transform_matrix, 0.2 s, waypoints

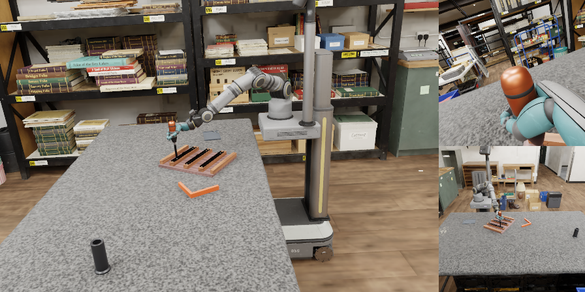R 647 378 153, 47 76 -45, 85 -53 -3, 0, tips 13 33 102, 17 38 103, 3 35 101. Base. Camera 360 2041 743, 3 -93 -36, -100 -1 -6
matrix: 0.258 0.845 0.467 0.647 0.367 -0.533 0.762 0.378 0.894 -0.025 -0.448 0.153; gripper: 0.000; thumb: 0.013 0.033 0.102; index: 0.017 0.038 0.103; middle: 0.003 0.035 0.101
base: 0.000 0.000 0.000

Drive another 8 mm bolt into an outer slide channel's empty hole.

matrix: 0.255 0.846 0.468 0.642 0.370 -0.533 0.761 0.383 0.893 -0.021 -0.449 0.153; thumb: 0.017 0.052 0.094; index: 0.015 0.021 0.093; middle: 0.004 0.034 0.100
